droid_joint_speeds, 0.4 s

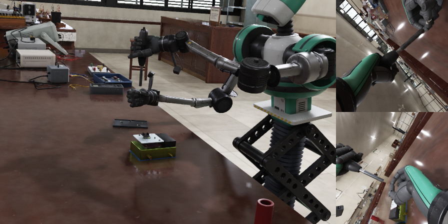R joints 20 18 0 86 116 -48 8, 589 -153 168, 9 97 24, 100 -9 0, 0, tips 18 40 106, 19 54 107, 7 44 67, -10 42 60, -21 40 54. L joints 91 12 -75 87 27 -39 -43, 654 -159 331, 99 -8 -10, 10 97 21, 0, tips 36 -63 103, 20 -36 70, 5 -35 70, -9 -30 67, -21 -28 65. Torso joints 206. Base. Camera 1105 1400 540, -37 -89 -26, -93 36 8

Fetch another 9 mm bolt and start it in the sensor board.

[-0.01, -0.01, -0.02, 0.04, -0.02, 0.04, 0.04, 1.00, 0.000, 0.000, 0.000, 0.000, 0.000, 0.000, 0.000, 0.000, 0.000, 0.000, 0.000, 0.000, 0.000, 0.000, 0.000, 0.00, 0.00, 0.00, 0.00, 0.00, 0.00, 0.00, 1.00, 0.000, 0.000, 0.000, 0.000, 0.000, 0.000, 0.000, 0.000, 0.000, 0.000, 0.000, 0.000, 0.000, 0.000, 0.000, 0.000, 0.000, 0.000, 0.000]
